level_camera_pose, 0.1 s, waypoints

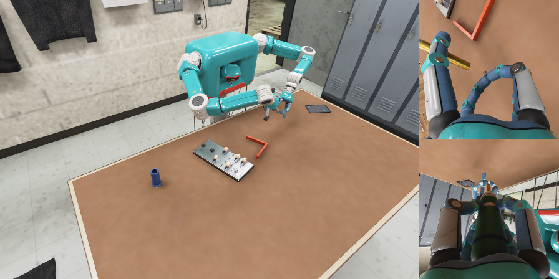R 329 650 1041, 43 65 63, -51 -40 76, 27, tips 0 -21 122, 22 0 122, 0 19 123, -19 0 122. L 405 767 1144, -38 77 -52, -68 14 72, 0, tips 0 6 111, 75 0 122, 0 -5 111, -75 0 122. Base. Camera 895, 0 65 76, 100 0 0
R582662510543565563449460576027t500500500i500500500m500500500r500500500 L601692536462577448432514572000t500500500i500500500m500500500r500500500 B500500500

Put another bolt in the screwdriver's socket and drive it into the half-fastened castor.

R582662510544565563448461576013t500531478i457499464m500457461r541499464 L600691535462577449432514572000t500494496i501500500m500509492r499500501
